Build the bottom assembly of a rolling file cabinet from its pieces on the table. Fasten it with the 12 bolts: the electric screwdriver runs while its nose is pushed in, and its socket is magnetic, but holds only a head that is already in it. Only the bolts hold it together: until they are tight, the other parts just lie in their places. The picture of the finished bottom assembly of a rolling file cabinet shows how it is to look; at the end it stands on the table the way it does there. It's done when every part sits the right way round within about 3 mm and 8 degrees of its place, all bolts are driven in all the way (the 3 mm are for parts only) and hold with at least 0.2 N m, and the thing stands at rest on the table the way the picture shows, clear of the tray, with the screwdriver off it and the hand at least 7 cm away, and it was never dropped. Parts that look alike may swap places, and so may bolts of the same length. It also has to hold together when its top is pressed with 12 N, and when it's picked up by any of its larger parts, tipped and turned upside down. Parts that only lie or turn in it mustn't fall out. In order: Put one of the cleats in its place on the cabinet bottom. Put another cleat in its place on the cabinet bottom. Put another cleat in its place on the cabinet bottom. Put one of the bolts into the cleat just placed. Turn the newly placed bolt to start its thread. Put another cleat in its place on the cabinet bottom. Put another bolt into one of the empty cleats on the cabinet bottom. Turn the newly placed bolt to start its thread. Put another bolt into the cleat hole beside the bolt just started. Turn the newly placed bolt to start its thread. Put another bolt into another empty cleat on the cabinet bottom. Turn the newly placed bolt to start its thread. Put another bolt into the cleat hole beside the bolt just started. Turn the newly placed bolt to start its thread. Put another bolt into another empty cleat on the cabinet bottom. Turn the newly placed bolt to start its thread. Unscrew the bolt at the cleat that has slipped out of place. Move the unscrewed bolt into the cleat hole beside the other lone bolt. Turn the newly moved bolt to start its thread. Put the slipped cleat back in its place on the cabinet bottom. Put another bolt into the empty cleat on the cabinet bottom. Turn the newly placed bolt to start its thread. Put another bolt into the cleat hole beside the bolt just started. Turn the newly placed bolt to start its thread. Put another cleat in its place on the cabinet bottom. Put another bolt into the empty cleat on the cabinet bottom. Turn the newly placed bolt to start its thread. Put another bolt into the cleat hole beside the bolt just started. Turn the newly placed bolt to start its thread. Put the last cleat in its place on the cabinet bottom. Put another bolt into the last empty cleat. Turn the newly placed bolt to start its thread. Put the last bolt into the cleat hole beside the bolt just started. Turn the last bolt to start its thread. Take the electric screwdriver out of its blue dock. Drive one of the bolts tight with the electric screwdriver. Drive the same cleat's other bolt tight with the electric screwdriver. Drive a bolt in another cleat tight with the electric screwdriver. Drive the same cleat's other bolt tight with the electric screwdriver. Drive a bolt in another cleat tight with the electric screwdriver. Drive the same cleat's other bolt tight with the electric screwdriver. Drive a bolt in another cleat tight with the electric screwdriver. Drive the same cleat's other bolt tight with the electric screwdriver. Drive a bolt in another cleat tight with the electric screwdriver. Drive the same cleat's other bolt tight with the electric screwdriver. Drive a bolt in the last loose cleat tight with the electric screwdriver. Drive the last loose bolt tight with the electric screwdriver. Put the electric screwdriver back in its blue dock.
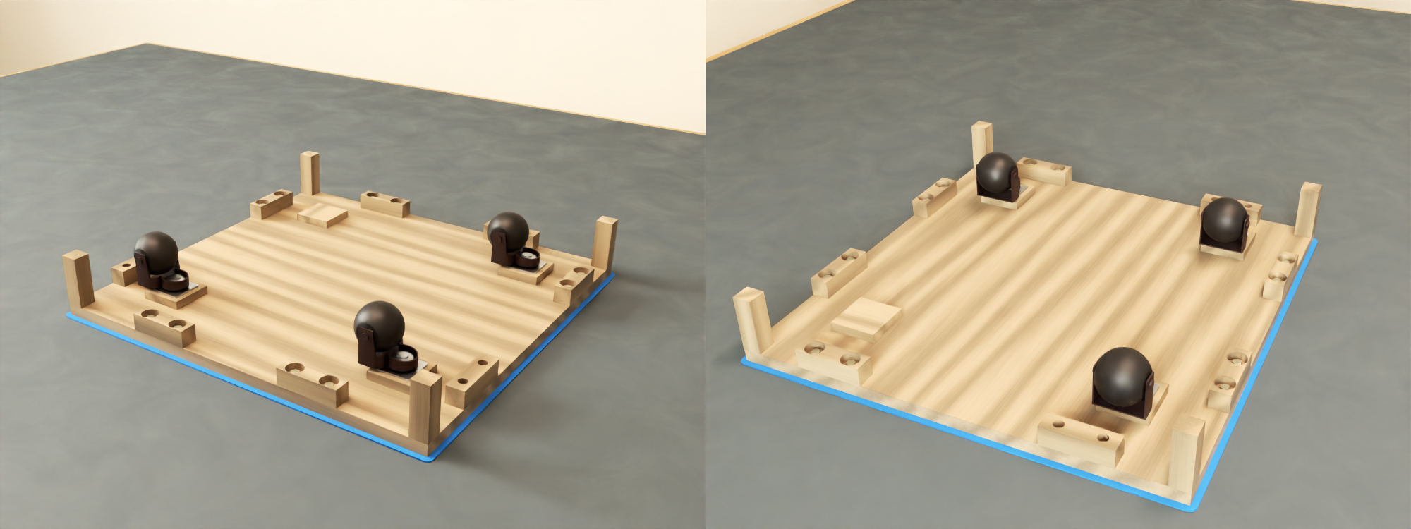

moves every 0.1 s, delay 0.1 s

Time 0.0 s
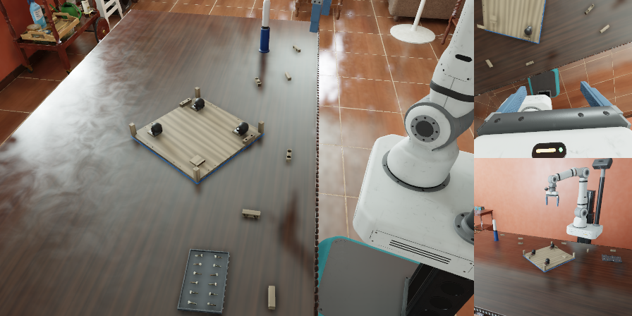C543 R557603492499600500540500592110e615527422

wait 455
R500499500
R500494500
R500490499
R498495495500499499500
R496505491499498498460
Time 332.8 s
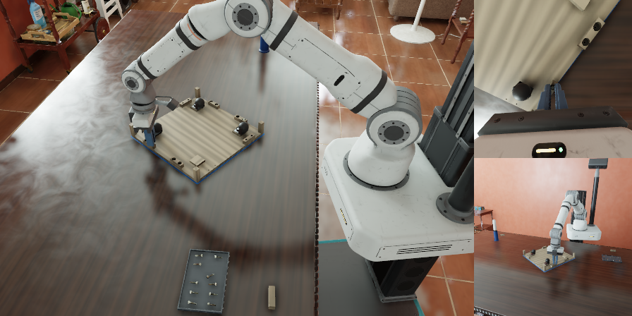C543 R435687467500600501494501400006e509575445

hold
hold
R500500500500500500497
R500500500500500500504
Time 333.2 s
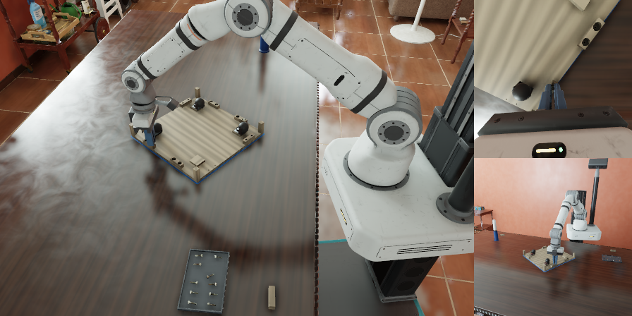C543 R435687467500600501494501400005e509575445

hold
hold
hold
hold
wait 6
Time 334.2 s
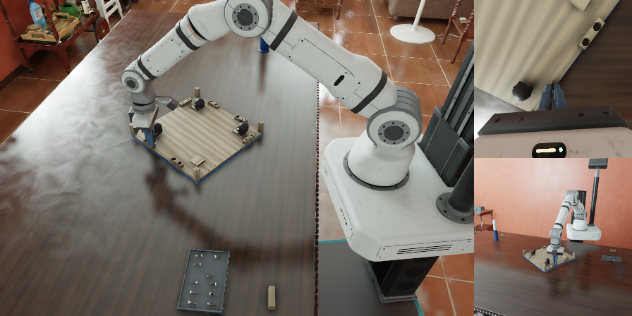C543 R435687467500600501494501400005e509575445

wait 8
R500499500
R500498500
hold
R500500500
hold
hold
hold
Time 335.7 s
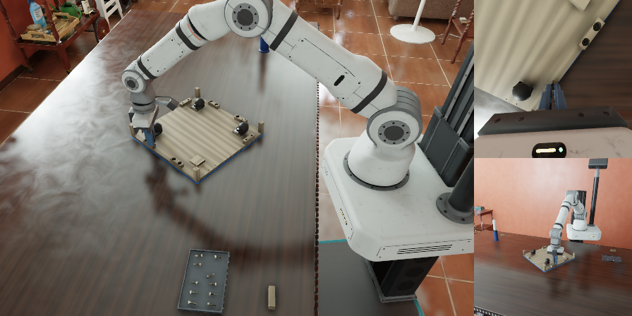C543 R435687467500600501494501400005e509575445

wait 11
R500499500500500500514
R500499500500500500508
hold
hold
hold
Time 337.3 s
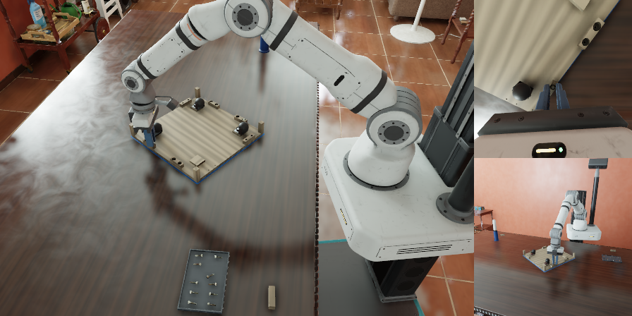C543 R435687467500600501494501400013e509575445

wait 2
R501498500
R501496500
R500494500
R500494500
R500495500
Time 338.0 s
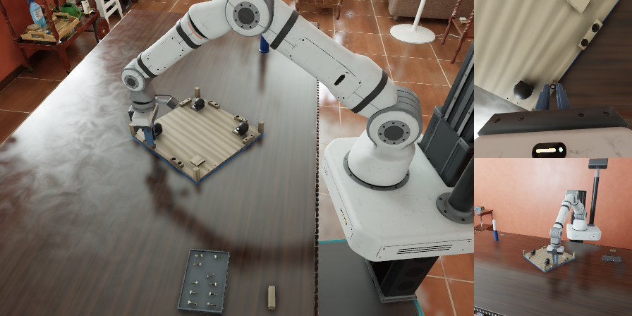C543 R435686467500600501494501400013e510574445

R500496500500488500500
R500498501500466500500
R500499501500451500500
R501500500500446500500
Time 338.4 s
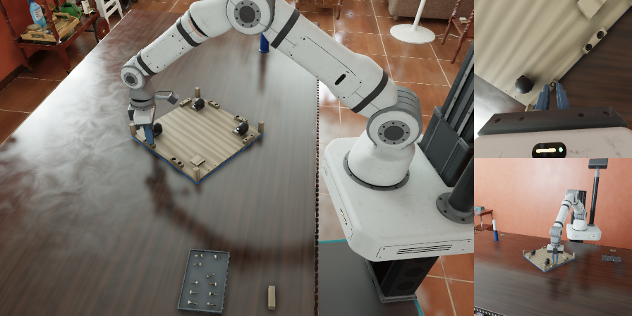C543 R435684467499600501516501401013e510573445

R500500500500445500500
R500500500500445500500
R500500500500457500500
R500500500500479500500
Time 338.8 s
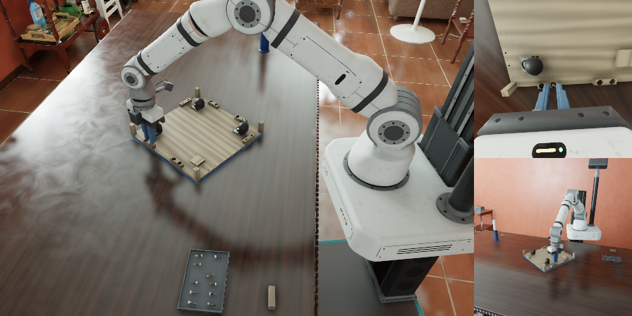C543 R436685467499600500587501451013e510573445

hold
hold
R501499500500500500500
hold
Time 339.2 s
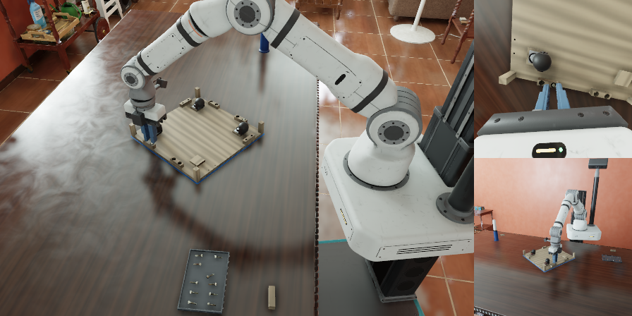C543 R436685467499600500592501460013e510573445

R500500500
hold
R500500500
hold
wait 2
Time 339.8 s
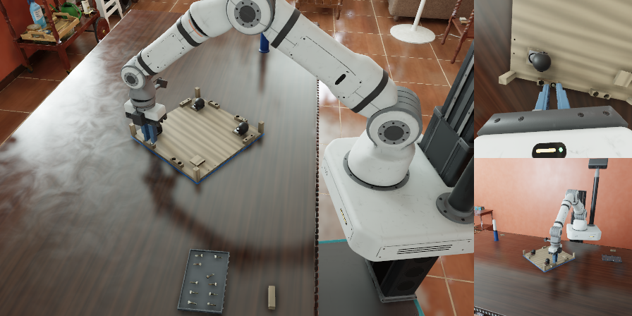C543 R436685467499600500592501460013e510573445

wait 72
R501498498499499500500
R501495495499498500500
R503494490498496501500
R504496485496494502500
R506498479495491502500
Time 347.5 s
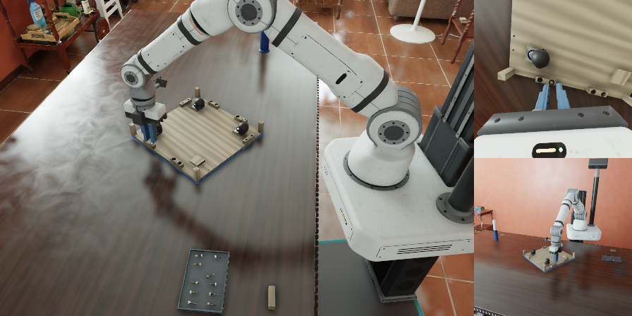C543 R437683464498600498593501464013e511570444

R508498472494488502500
R511499467493486502500
R513500465491485501500
R513501463491484501500
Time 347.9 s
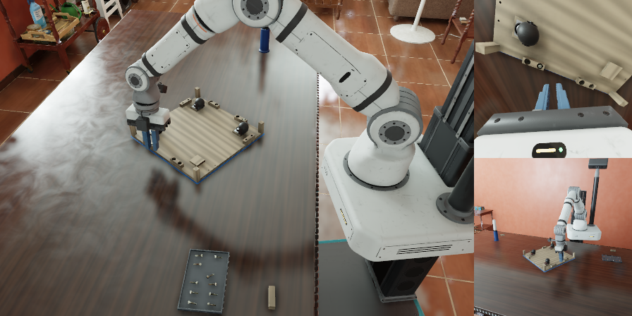C543 R441682452496599488598502481013e514566441

R513501461491484501500
R513499461491484500500
R514499462490484499500
R514500463490484499500
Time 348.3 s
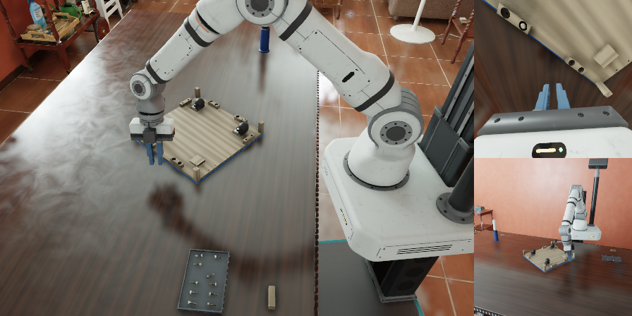C543 R446682437499597476600501502013e514564437

R514499463490484498500
R514499462491484498500
R513501462491484497500
R514501463491484497500
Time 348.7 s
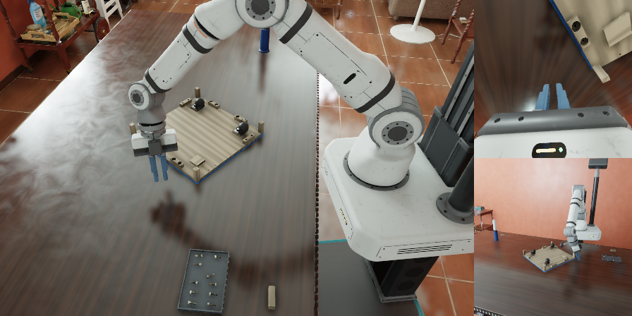C543 R452682419510592463596501529013e513565431

R514500465491484496500
R515499465492484496500
R515500465492484496500
R515501465492485495500
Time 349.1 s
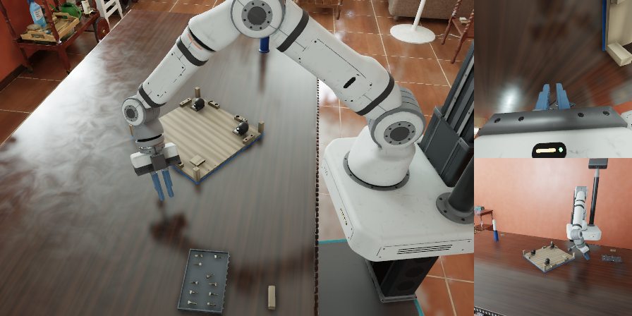C543 R459682404525587456586501551013e510568425

R515500464492485494500
R515499464493484494500
R516500465493484494500
R516500466493484493500
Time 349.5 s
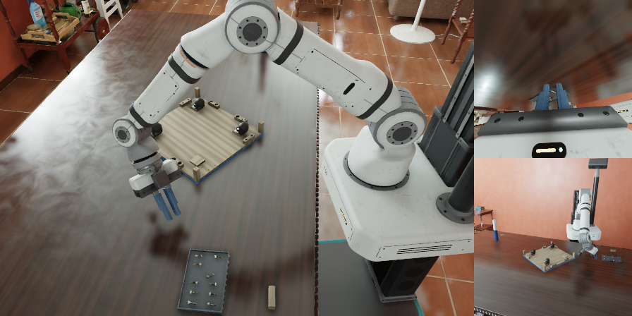C543 R464682390540580455574501567013e508571419

R515499466494484493500
R514498465495484493500
R514499465495484492500
R515501466495484491500
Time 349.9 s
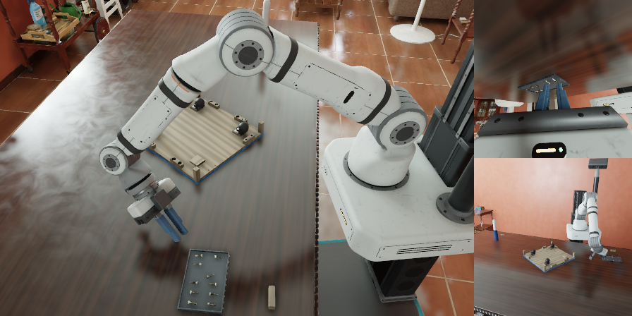C543 R471682375558571460556501583013e505578409

R515502466496484491500
R515501467496485492500
R514500470497486492500
R513500474498487493500
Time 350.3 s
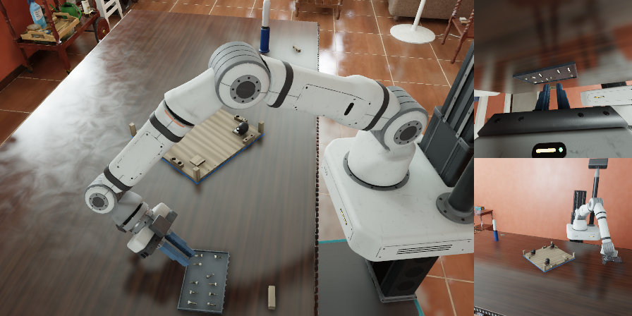C543 R478682359576560474533501595013e502590394

R511502477498489494500
R508503480498491495500
R506505484499492495500
R504507489499495497500
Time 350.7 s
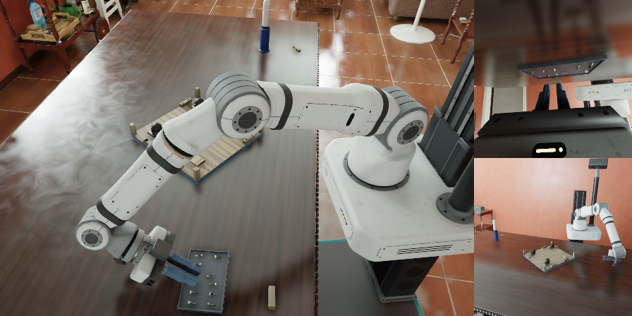C543 R482683351583553484518501598013e502597387

R503508495500498498500
R501506499500499499500
hold
hold
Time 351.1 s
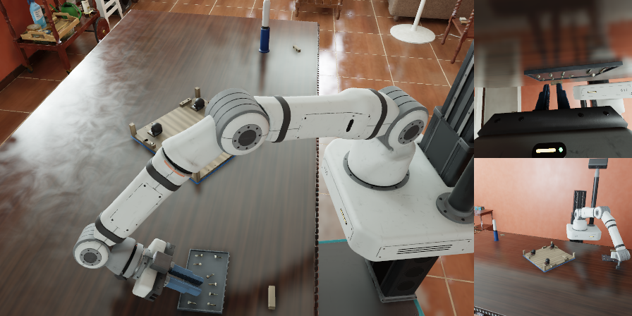C543 R483686348586550489513501599013e501603383

hold
hold
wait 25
R501500500
R503501500500499500500
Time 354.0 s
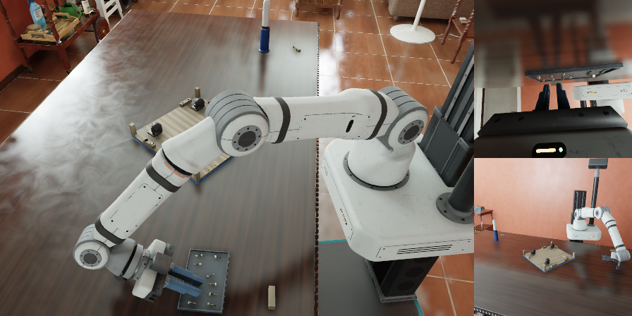C543 R483686348586550488513501599013e501602383

R505501499
R505501499500498501500
R505500499
R505500500500498500500
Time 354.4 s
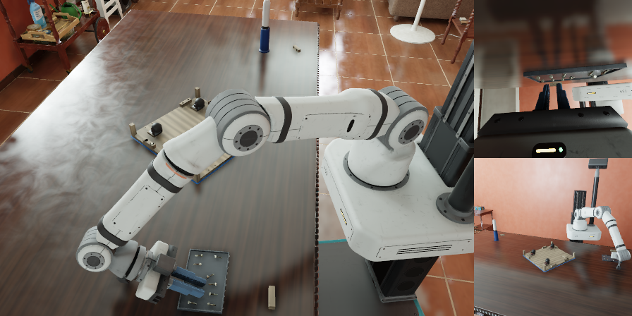C543 R485687348586551490511501599013e502602383

R505501500500498500500
R505502500500498500500
R506501499500498500500
R506501499500498500500
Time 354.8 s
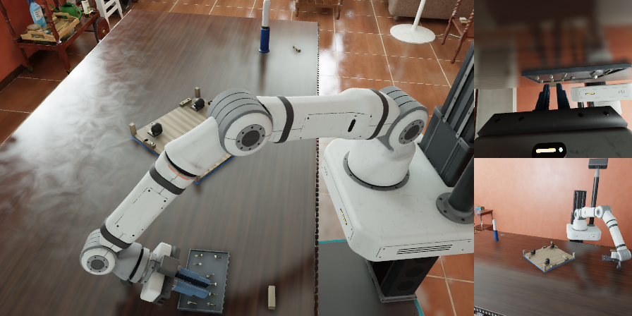C543 R487687348586550493508501600013e503600381

R505502500
R504503500500499500500
R503503500
R503503499
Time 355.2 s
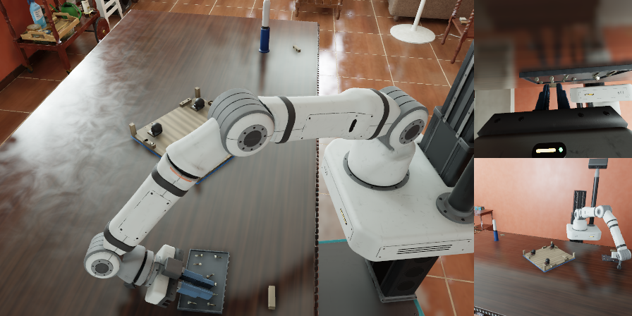C543 R489689347586550494506501600013e503600381

R502503500
R501502500
R500502500
hold
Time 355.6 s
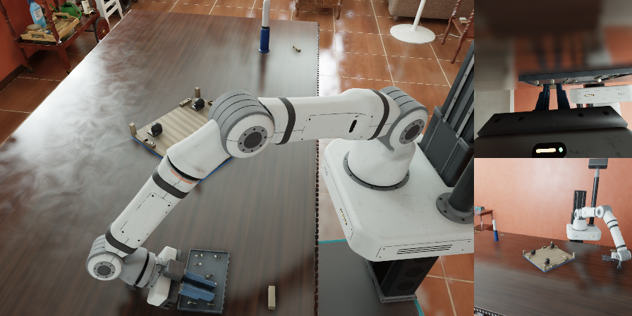C543 R490690347586550494506501600013e503601380

R500501501
R500501501
R500502501
R499502500
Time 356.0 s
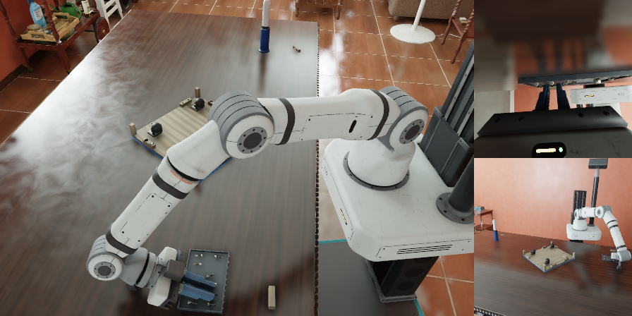C543 R490690347586550494506501600013e503601380

R500500500
hold
hold
hold
hold
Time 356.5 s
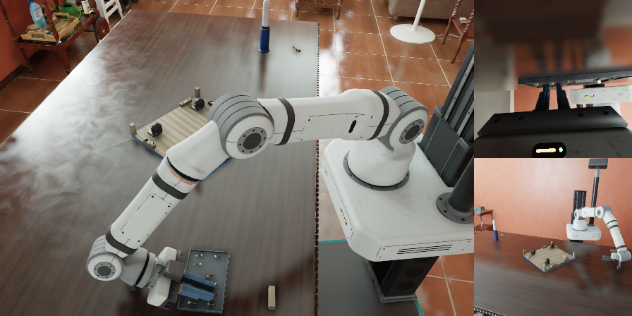C543 R489690347586550494506501600013e503601380

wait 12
R500500500500500500495
hold
hold
R500500500500500500497
hold
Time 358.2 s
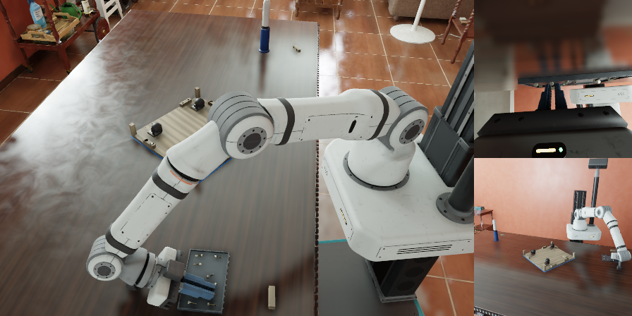C543 R489690347586550494506501600007e503601380

hold
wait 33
R500498500
R500494500
R499489502500499501500
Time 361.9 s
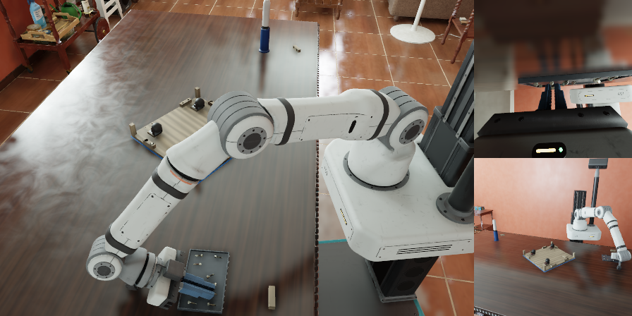C543 R489689347586550494506501600006e503600381

R496488511500498503500
R492489521500496506500
R487493532500494510500
R484496539500492513500
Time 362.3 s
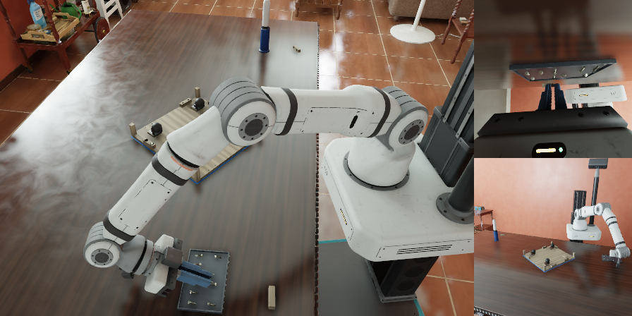C543 R486685356582558499501501600006e504593384

R481498546500490515500
R478498549499489516500
R476497551498489516500
R475497551498490516500
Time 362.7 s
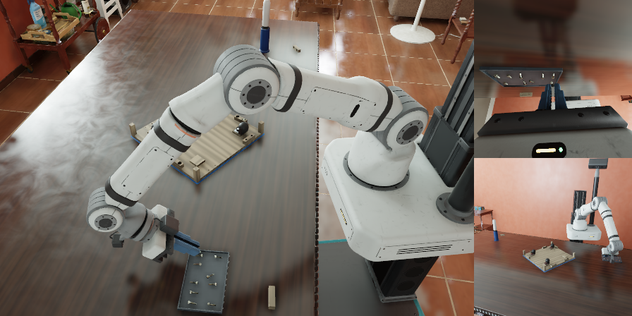C543 R477684376566575509486501599006e506582393

R475497551498490516500
R476496550498489516500
R478496549497489516500
R479496549496490516500
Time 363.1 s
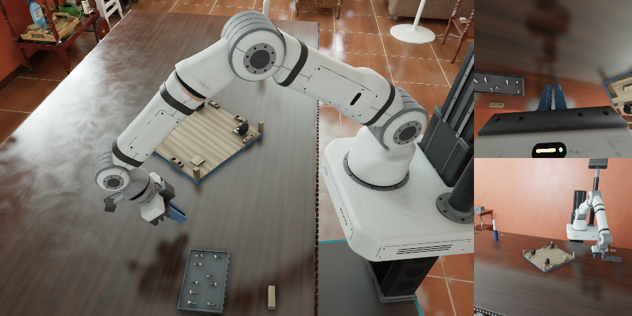C543 R467683398545588514471500596006e509571404

R478496549495490515500
R478496548495490515500
R478496548495490515500
R478496548494490515500
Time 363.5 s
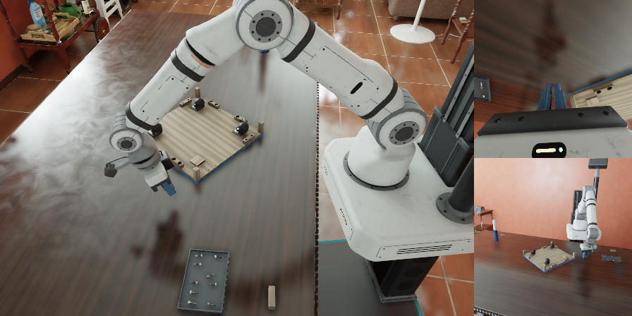C543 R457682419523597511457500590006e513564416

R477496548493490515500
R477495548493490515500
R478494548492490514500
R479493547492490514500
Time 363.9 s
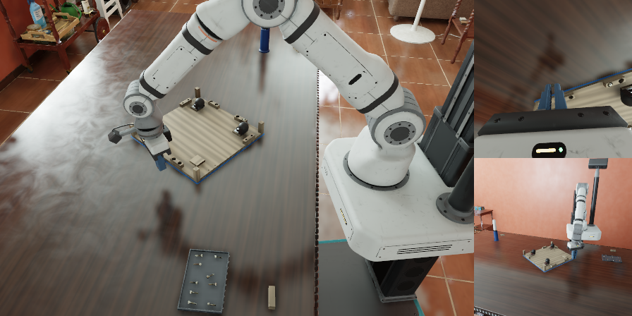C543 R448680439501600502445499583006e517560430

R479494546492490513500
R479495545491490513500
R480497542491491512500
R483498539492492510500
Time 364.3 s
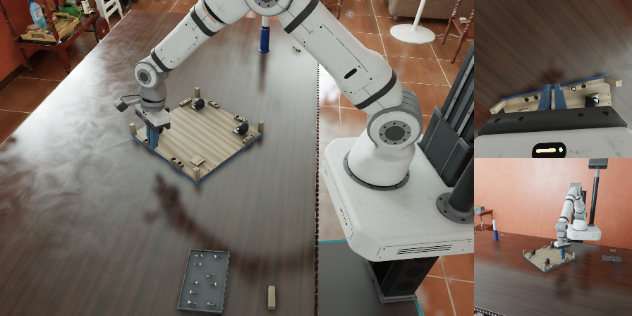C543 R438678459483598488434498575006e518562444

R485500533492493509500
R487502529493494508500
R490506522495495506500
R493509515496496504500
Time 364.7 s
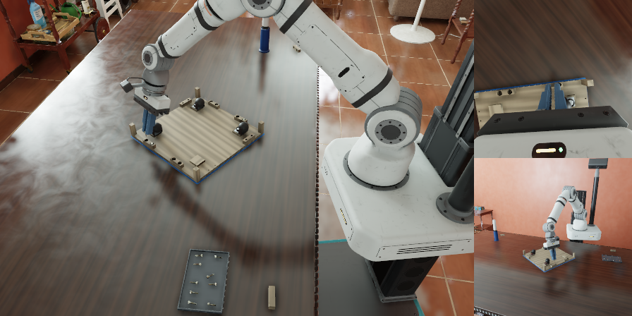C543 R433679471474594476427497569006e517568454

R497510508
R499509503
hold
R500502499
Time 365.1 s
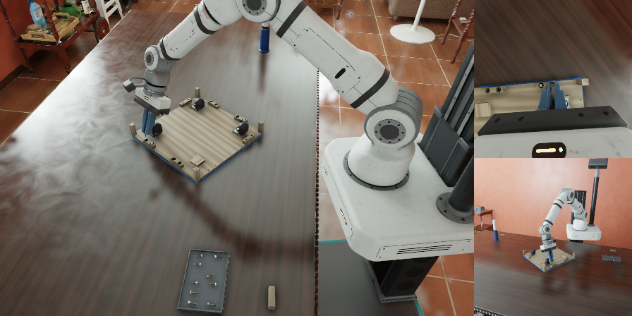C543 R432682473473593474426498567006e515572456

hold
hold
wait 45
R501501500
R501504500
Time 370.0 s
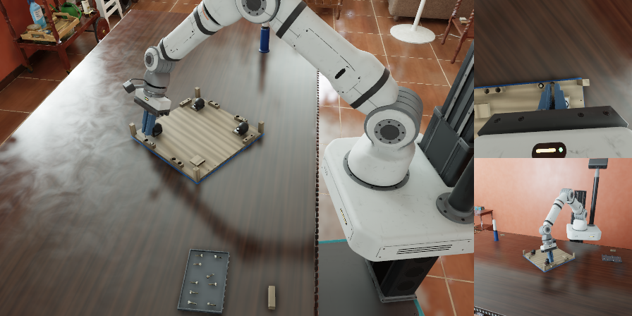C543 R432683473473593474426497567006e515572456

R501505500
R501505500501500500500
R501505499
R500504499
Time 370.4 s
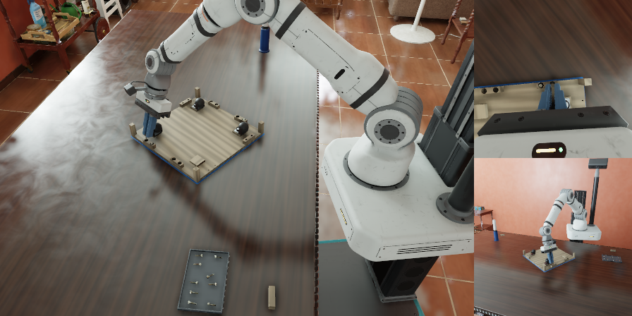C543 R432685473473593475426497567006e515572457

R500503500
R500501500
R500501500
R500501500
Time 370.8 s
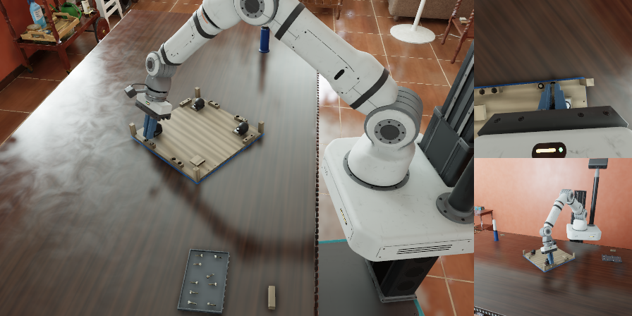C543 R432686473473593475426497567006e514573457

R500501500
R501501500
hold
R500501500
